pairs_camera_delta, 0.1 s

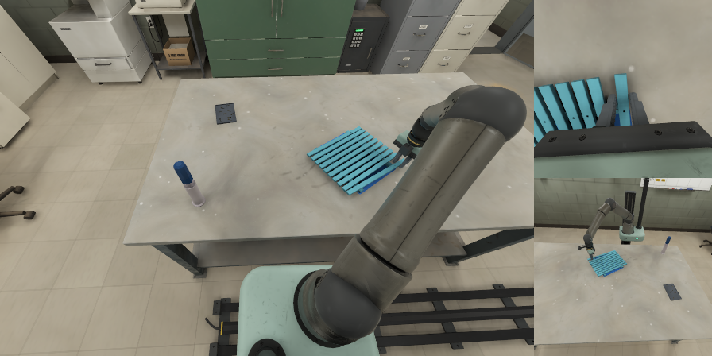R 527 -61 828, 3 56 83, 51 70 -50, 21. Base. Camera 671, 0 -57 -82

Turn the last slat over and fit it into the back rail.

position x=+0 y=+0 z=-1 rotation rx=+3.5 ry=-1.4 rz=+1.0 | base forward=+0 left=+0 turn_left=+0.0
